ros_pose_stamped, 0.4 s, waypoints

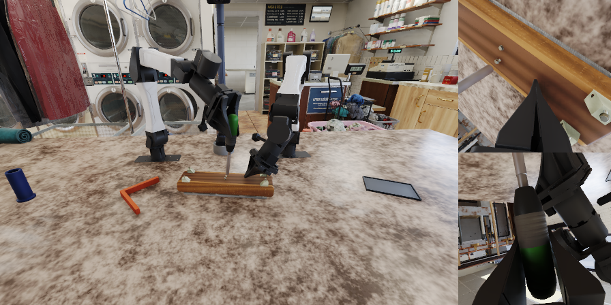R 352 22 969, 56 63 -55, -75 66 0, 33. L 335 69 822, 12 -56 -82, 1 83 -56, 0. Camera 922 -11 1167, -91 4 -41, 5 100 -1
right_pose: {position: {x: 0.3524, y: 0.0220, z: 0.9695}, orientation: {x: -0.362, y: 0.801, z: 0.194, w: 0.435}}
right_gripper: {position: 0.0327}
left_pose: {position: {x: 0.3347, y: 0.0692, z: 0.8218}, orientation: {x: -0.010, y: 0.954, z: -0.294, w: 0.058}}
left_gripper: {position: 0.0000}

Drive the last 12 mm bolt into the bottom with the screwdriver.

right_pose: {position: {x: 0.3550, y: 0.0219, z: 0.9663}, orientation: {x: -0.362, y: 0.801, z: 0.194, w: 0.435}}
right_gripper: {position: 0.0227}
left_pose: {position: {x: 0.3345, y: 0.0694, z: 0.8209}, orientation: {x: -0.010, y: 0.954, z: -0.292, w: 0.064}}
